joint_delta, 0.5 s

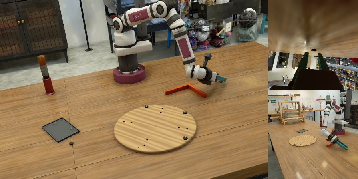R joints -27 66 93 55 76 3, 266 379 23, -43 77 -47, -88 -48 0, 26. Camera 1395 -280 634, -88 19 -45, 25 96 -10

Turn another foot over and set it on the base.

R500511495505497494500
